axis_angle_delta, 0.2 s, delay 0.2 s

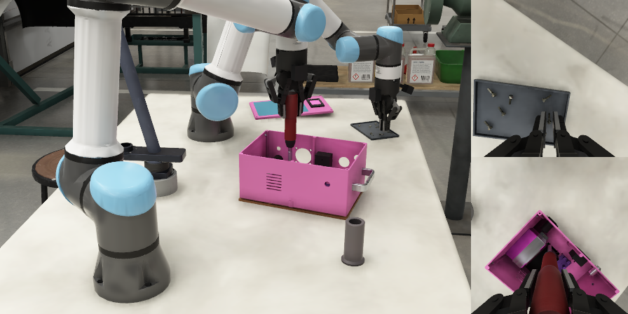R 337 53 215, 0 0 -100, 87 50 0, 37. L 605 462 41, 2 1 -100, 54 -84 0, 9. Camera 427 -1422 690, -14 91 -38, 99 15 -2

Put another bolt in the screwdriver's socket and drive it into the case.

right position: 0.0 0.0 -0.5; rotation: -0.82 0.48 -0.31 0.1; gripper: 2.7
left position: 0.0 0.0 -1.2; rotation: 0.17 -0.18 0.97 0.1; gripper: 1.0
